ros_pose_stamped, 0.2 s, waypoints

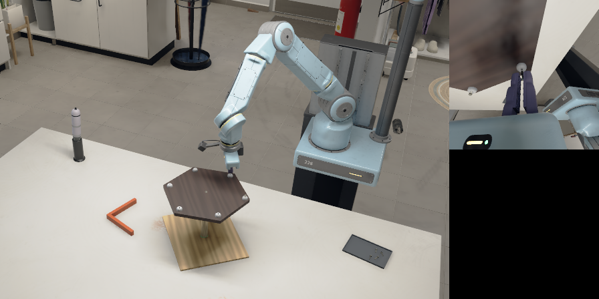R 485 -265 234, -10 3 -99, -88 -48 7, 6. Base. Camera 1855 178 1266, -79 -27 -56, -36 93 6
pose: {position: {x: 0.4851, y: -0.2651, z: 0.2341}, orientation: {x: 0.858, y: -0.511, z: -0.051, w: 0.012}}
gripper: {position: 0.0059}
base: {forward: 0.0000, left: 0.0000, turn_left: 0.000}

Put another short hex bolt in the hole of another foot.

pose: {position: {x: 0.4858, y: -0.2658, z: 0.2311}, orientation: {x: 0.858, y: -0.511, z: -0.051, w: 0.012}}
gripper: {position: 0.0000}
